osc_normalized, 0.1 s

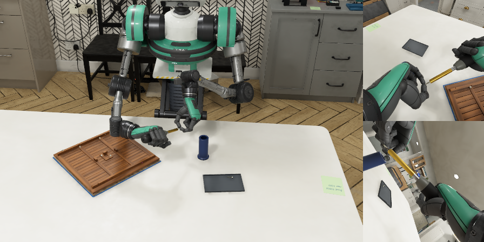R 653 -9 138, 56 63 -53, -10 70 71, 0, tips 36 65 102, 20 38 69, 6 36 70, -9 29 68, -21 28 67. L 481 28 114, 26 -53 -81, -60 -74 30, 0, tips 18 -37 106, 19 -52 108, 7 -45 63, -10 -43 56, -22 -42 52. Base. Camera 1855 156 1027, -84 -7 -53, -9 100 0

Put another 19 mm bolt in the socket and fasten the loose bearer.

[0.000, 0.000, 0.000, 0.000, 0.000, 0.000, 1.00, 0.000, 0.000, 0.000, 0.000, 0.000, 0.000, 0.000, 0.000, 0.000, 0.000, 0.000, 0.000, 0.000, 0.000, 0.000, 0.000, 0.000, 0.000, 0.000, 0.000, 0.000, 0.91, 0.000, 0.028, 0.006, -0.002, -0.042, 0.000, 0.000, 0.006, 0.023, 0.001, 0.008, 0.027, -0.003, 0.004, 0.017, 0.000, 0.000, 0.000]
